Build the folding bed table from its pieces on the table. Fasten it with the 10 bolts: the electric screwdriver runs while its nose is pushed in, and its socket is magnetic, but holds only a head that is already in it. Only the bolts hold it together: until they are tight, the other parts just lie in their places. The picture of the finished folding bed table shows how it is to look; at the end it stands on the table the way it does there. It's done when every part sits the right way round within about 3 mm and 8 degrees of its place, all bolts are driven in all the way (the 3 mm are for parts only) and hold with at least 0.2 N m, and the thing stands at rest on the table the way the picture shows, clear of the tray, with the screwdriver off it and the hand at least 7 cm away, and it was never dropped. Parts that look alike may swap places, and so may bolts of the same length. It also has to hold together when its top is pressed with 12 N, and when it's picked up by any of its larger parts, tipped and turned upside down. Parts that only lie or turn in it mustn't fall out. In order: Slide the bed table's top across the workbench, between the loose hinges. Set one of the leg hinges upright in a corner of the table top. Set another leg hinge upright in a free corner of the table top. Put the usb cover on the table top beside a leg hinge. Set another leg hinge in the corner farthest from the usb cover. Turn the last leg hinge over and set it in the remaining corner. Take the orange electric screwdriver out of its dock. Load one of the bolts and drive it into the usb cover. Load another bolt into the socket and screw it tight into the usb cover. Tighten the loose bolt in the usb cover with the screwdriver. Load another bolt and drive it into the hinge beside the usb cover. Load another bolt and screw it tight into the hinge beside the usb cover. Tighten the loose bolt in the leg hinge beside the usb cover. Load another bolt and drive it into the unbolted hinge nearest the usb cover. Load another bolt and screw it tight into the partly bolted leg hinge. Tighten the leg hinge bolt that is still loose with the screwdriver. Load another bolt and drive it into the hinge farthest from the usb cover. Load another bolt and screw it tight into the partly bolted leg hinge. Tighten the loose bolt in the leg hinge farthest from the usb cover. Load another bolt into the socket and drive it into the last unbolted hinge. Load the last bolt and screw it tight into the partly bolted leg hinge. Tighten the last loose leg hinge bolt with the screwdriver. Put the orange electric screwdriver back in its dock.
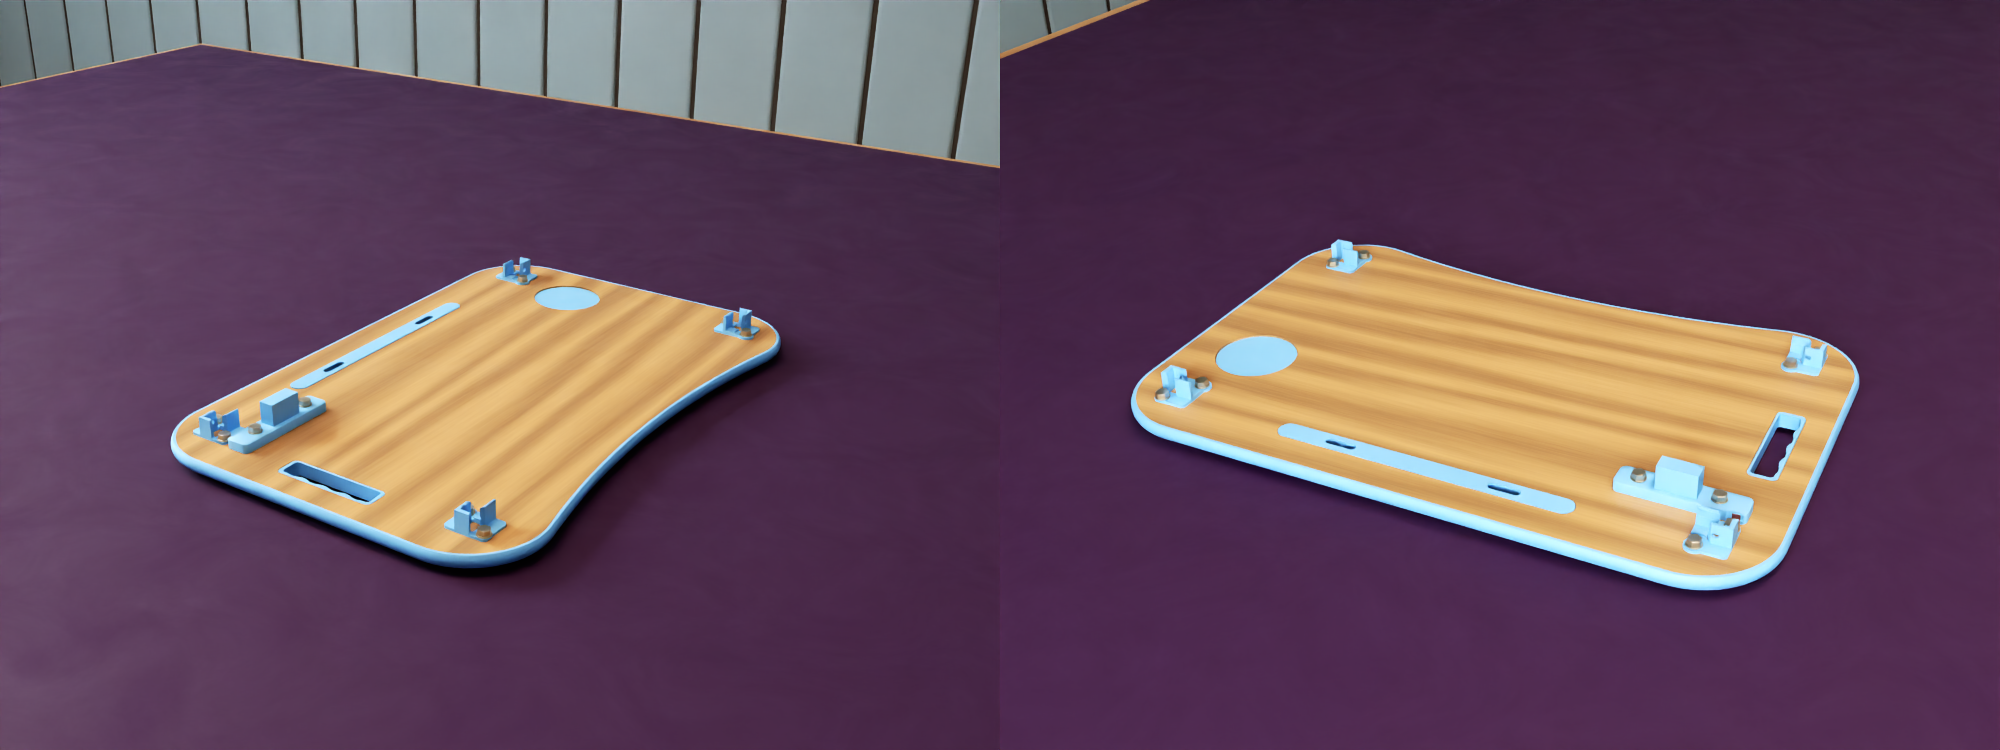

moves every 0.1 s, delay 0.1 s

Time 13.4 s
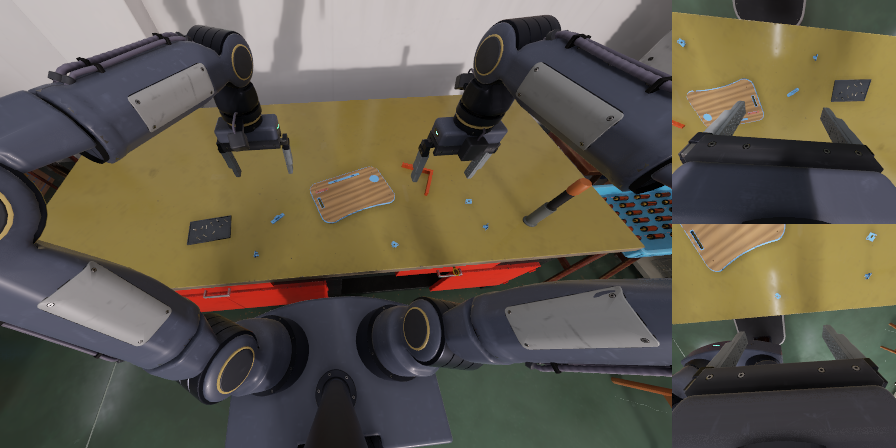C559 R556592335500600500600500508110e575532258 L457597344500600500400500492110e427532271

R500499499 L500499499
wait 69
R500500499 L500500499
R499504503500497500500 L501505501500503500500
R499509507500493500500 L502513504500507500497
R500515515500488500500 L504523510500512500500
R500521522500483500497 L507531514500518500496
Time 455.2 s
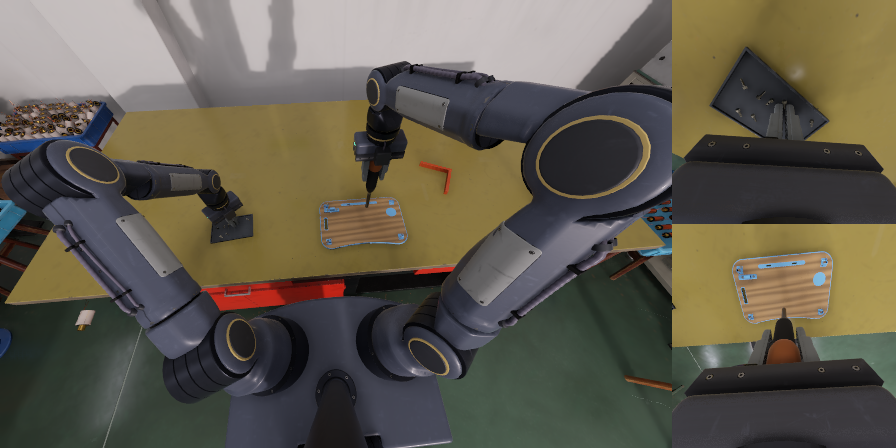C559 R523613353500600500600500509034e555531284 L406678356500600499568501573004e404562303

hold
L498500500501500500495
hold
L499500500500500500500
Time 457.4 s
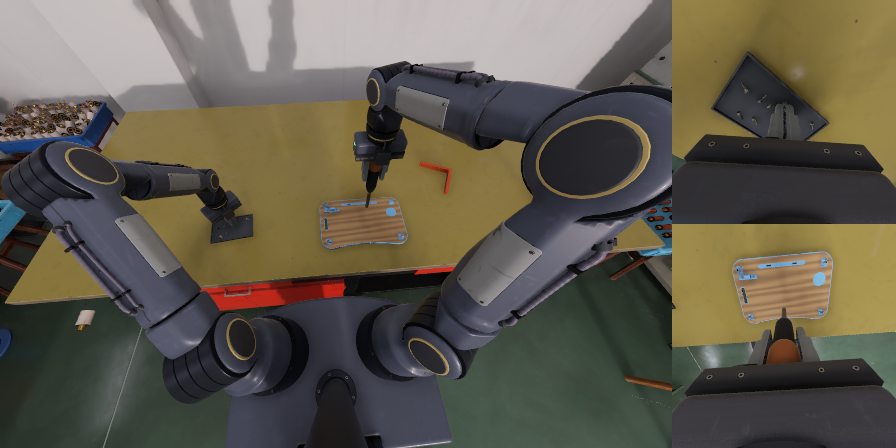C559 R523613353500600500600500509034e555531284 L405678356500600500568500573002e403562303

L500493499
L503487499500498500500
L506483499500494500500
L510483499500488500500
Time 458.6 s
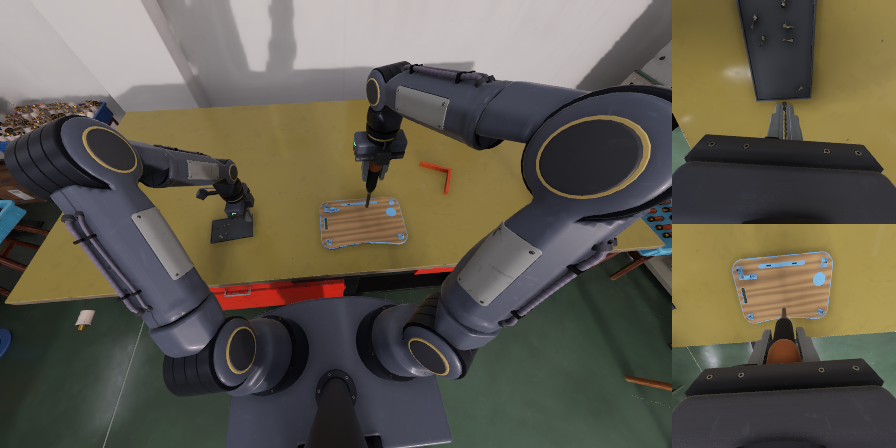C559 R523613353500600500600500509034e555531284 L425668355500600500483500599003e421551303

L527497497500467500500
L527497497500467500500
L526497498500467500500
L526497498500466500500e529496503
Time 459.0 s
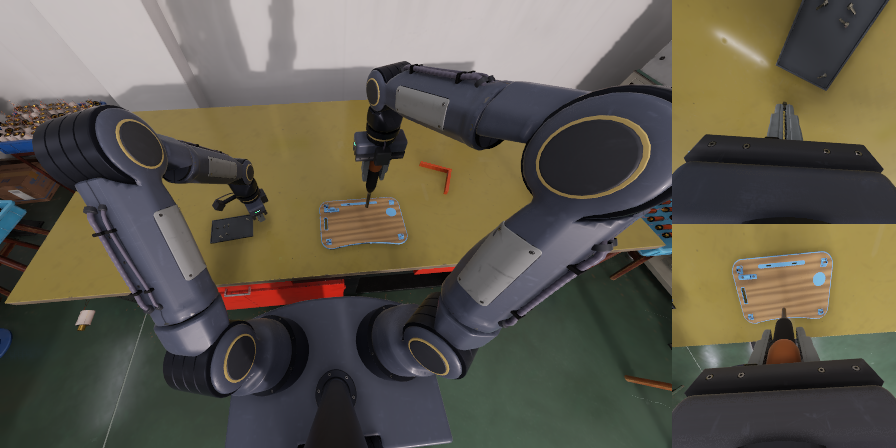C559 R523613353500600500600500509034e555531284 L437667354500600500437500578003e431548304

L526497498500466500500
L526497498500466500500
L525498498500466500500
L525498498500467500500
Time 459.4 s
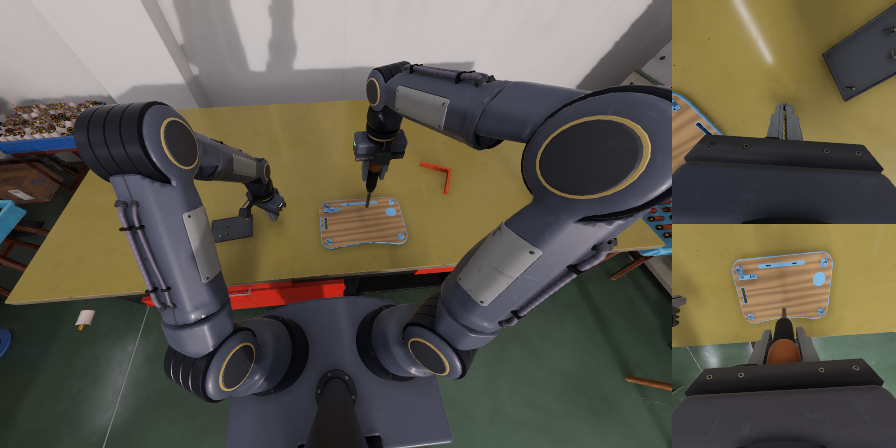C559 R523613353500600500600500509034e555531284 L448666354500600500406500535003e444546304

L526499498500467499500
L526498499500466499500
L526498499500466500500
L525497498500467500500
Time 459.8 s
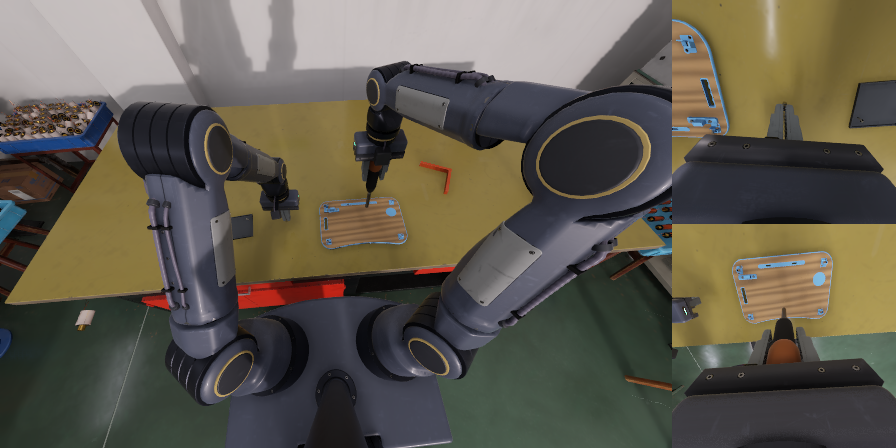C559 R523613353500600500600500509034e555531284 L459665354500600500401500485003e456546303

L525497498500467500500
L525497498499468499500
L525497497496469497500
L526497495492472493500
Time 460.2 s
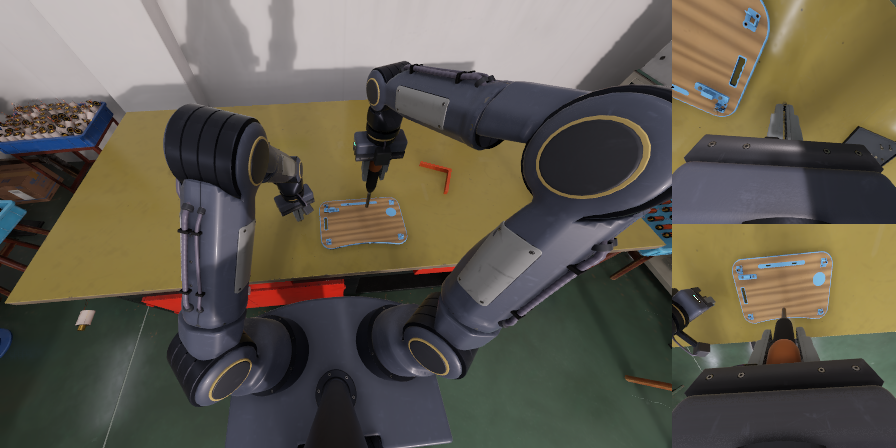C559 R523613353500600500600500509034e555531284 L470664353502600497420500440003e466547302

L529496495489475489500e502508508
L530496495486479484500
L532495495484482479500
L532494495485483476500
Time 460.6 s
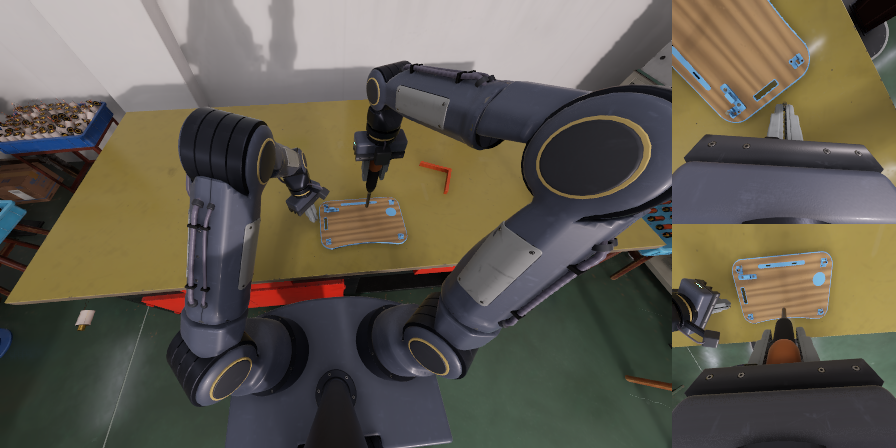C559 R523613353500600500600500509034e555531284 L484662351528594482444500417003e463551307

L533493496486483474500
L533492497487483472500
L532492497490483472500
L532492498492483471500
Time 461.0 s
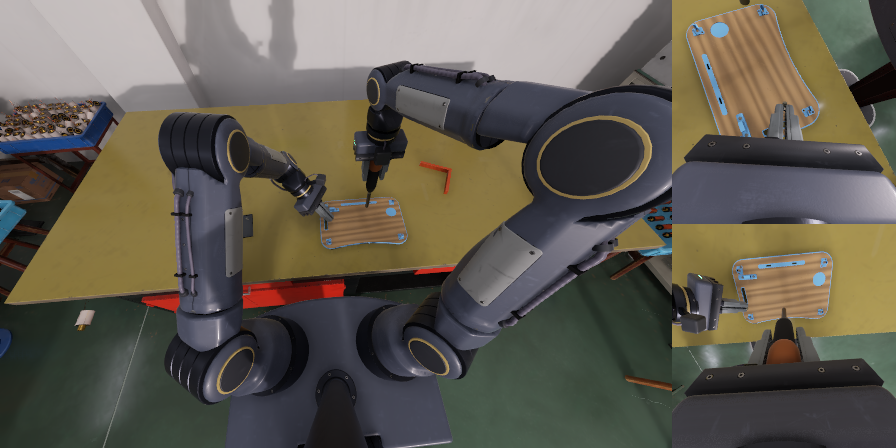C559 R523613353500600500600500509034e555531284 L498660350567571477468500405003e450557315

L531491500493483471500
L530491501495483471500e470526517
L528491502497484471500
L527492502499485474500
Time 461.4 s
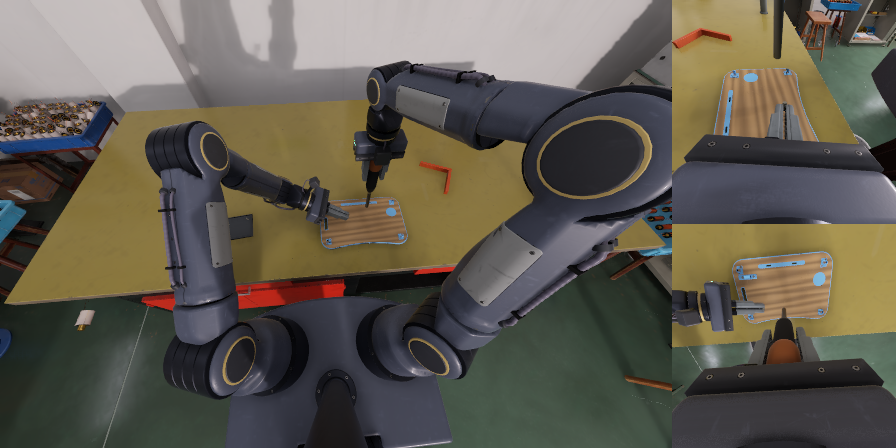C559 R523613353500600500600500509034e555531284 L512656351594534493493500400003e437568322

L525493502500487478500
L522494501501491485500
L519496500501494490500
L514498499501497495500
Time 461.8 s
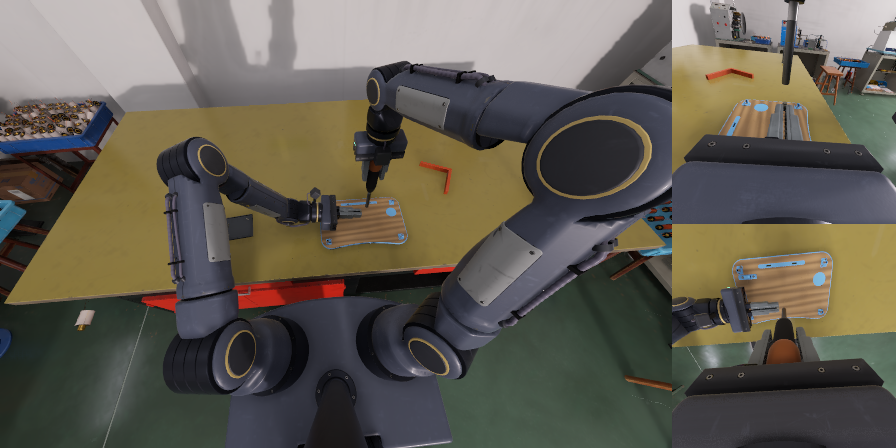C559 R523613353500600500600500509034e555531284 L522654352599510508508499400003e432579327

L509499499
L505499499
hold
hold
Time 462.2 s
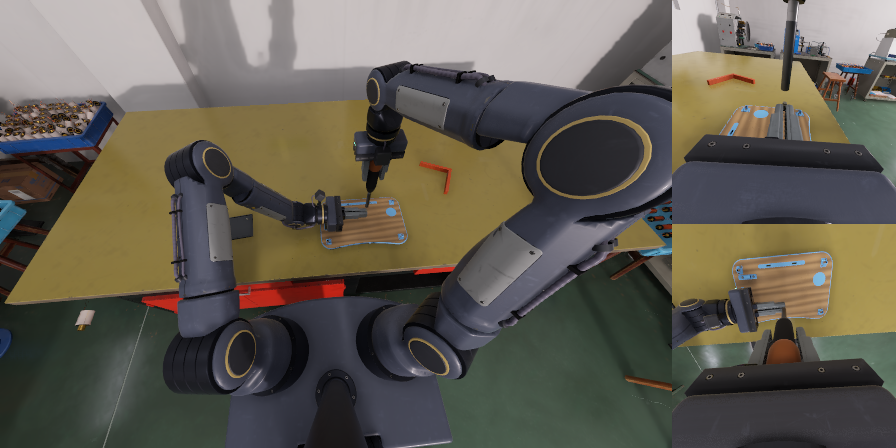C559 R523613353500600500600500509034e555531284 L524654352599509508508500400003e433580328

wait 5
L500500499500499500500
hold
hold
hold
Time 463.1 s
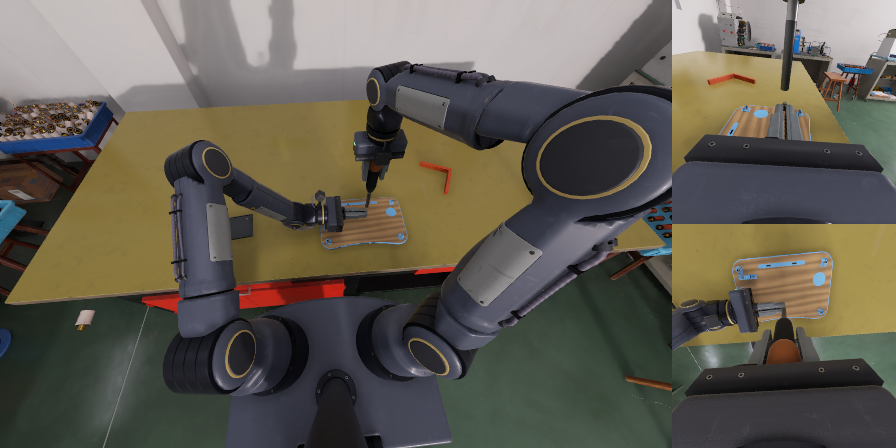C559 R523613353500600500600500509034e555531284 L524654352599509509509500400003e433580328

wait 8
R500499499
R500501499
R500504498
R500507498
R500508498
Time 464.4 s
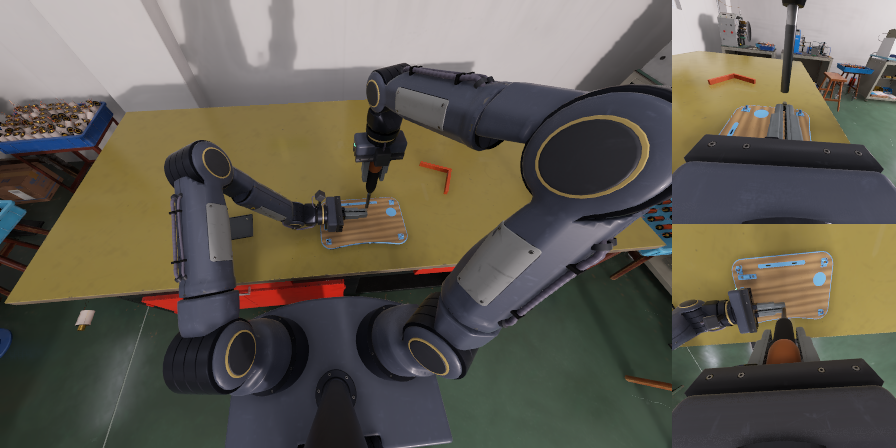C559 R523615352500600500600500509034e555531285 L524654352599509509509500400003e433580328

R501507498
R500504499 L500498499
R500504499
R500504498 L500499499
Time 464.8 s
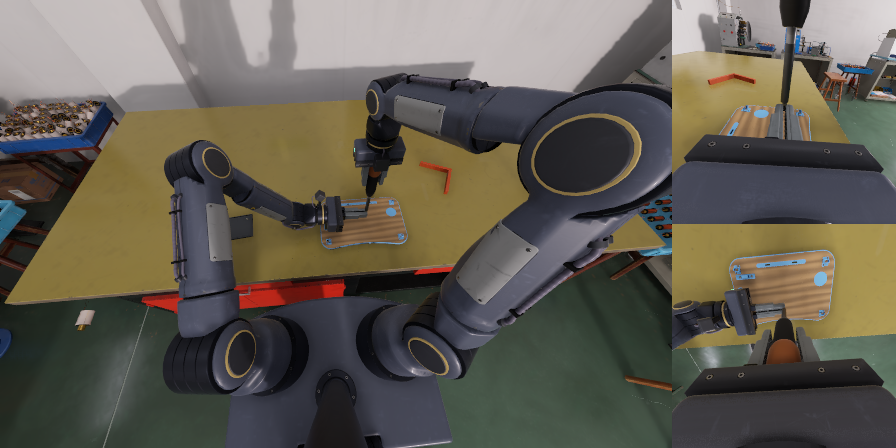C559 R523618352500600500600500509034e554531285 L524654352599509509509500400003e433580327

R500504498
R500503499
hold
R500501499
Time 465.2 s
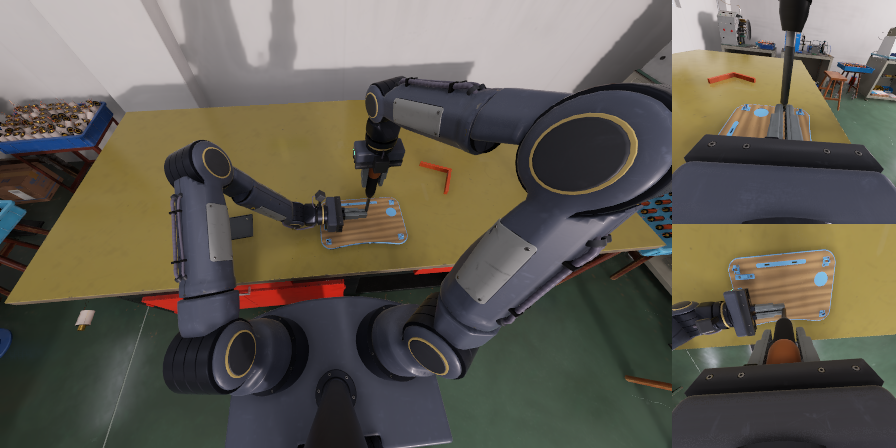C559 R524619352500600500600500509034e554532286 L524654352599510509509500400003e433580327

R500499498
R500497498
R500496499
R500497499
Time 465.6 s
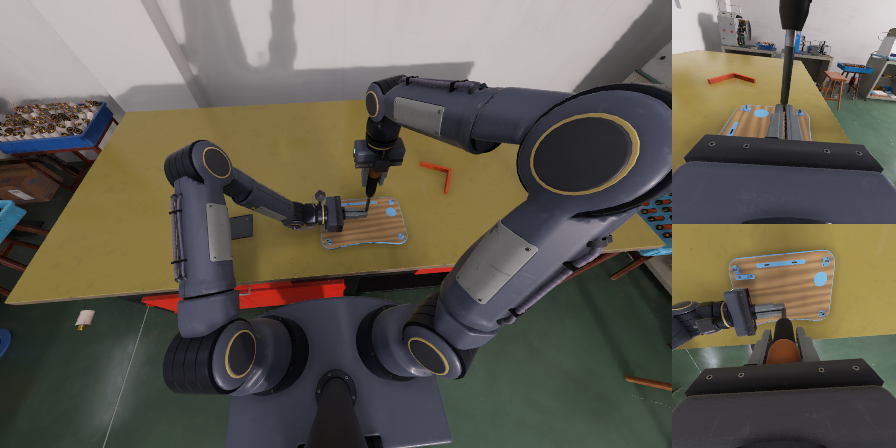C559 R524618352500600500600500509034e555531285 L524654352599509509509500400003e433580327

hold
hold
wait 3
R499497499
hold
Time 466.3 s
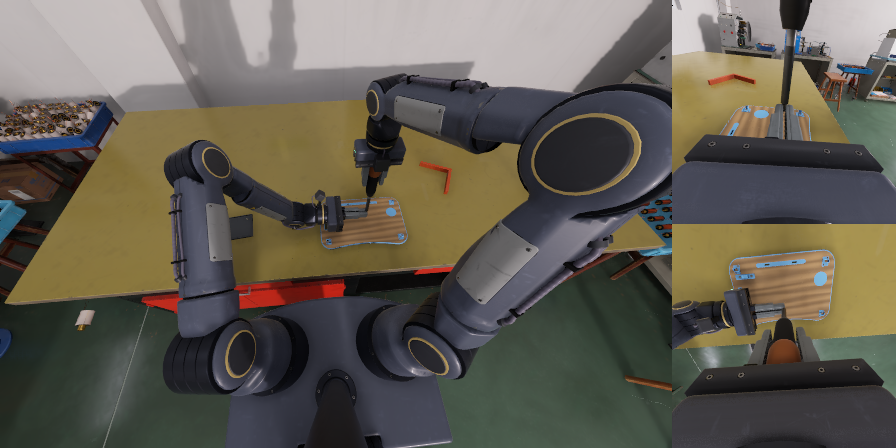C559 R524617352500600500600500509034e555531285 L524654352599509509509500400003e433580327

R500497499
R500497499
hold
hold
